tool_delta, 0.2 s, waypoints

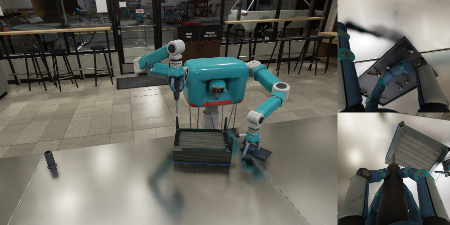R 29 407 1081, 0 100 0, 89 0 -46, 25, tips 0 -19 122, 18 0 122, 0 19 122, -19 0 122. L 455 785 1048, 0 100 0, -73 0 69, 0, tips 0 4 111, 90 0 114, 0 -6 111, -88 0 115. Base. Camera 793, -1 45 89, 100 3 0

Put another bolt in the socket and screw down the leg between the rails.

R500500499500500500485t498526484i471497481m492466475r536497472 L500499490t500496497i496500503m500507495r506500504 B500500500
